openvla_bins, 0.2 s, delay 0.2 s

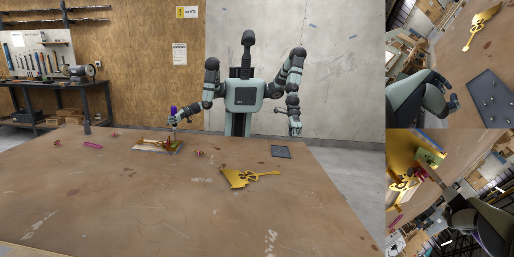R -157 -44 1200, -99 12 12, -5 49 -87, 0, tips 30 54 86, 17 31 58, 5 30 58, -7 27 54. L 529 49 1114, 0 94 34, 6 -33 94, 6, tips 15 -26 91, 15 -53 92, 5 -36 62, -9 -34 55. Base. Camera 526, 0 -94 -34

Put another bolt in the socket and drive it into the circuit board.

128 130 129 128 128 128 0 128 128 128 128 128 128 128 127 128 128 128 128 128 128 128 128 128 128 17 128 128 128 128 128 128 128 128 128 128 128 128 128 128 128
